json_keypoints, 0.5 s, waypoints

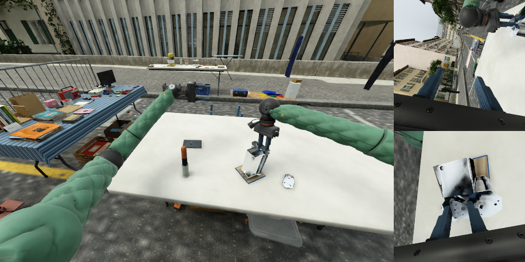R 729 -265 220, -18 -11 -98, 83 52 -21, 30. L 916 54 432, 1 -100 0, 0 0 -100, 61. Base. Camera 153 11 681, 82 12 -56, 14 -99 0
{"right": {"points": [750.1, -252.0, 337.8, 707.9, -277.7, 225.6, 749.5, -251.8, 215.3]}, "left": {"points": [915.6, 174.3, 432.3, 916.5, 54.5, 391.3, 916.5, 54.1, 472.1]}, "base": [0.0, 0.0, 0.000]}

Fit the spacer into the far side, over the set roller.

{"right": {"points": [743.8, -257.3, 339.6, 718.6, -272.0, 222.7, 735.3, -261.6, 219.5]}, "left": {"points": [916.2, 174.7, 431.8, 917.0, 54.9, 390.9, 916.9, 54.6, 471.7]}}
